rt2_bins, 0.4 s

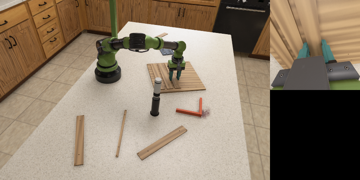R 417 80 23, 1 0 -100, 91 41 1, 37. Camera 465 -930 772, -22 72 -66, 95 30 1

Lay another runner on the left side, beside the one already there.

0 126 133 129 128 128 128 113
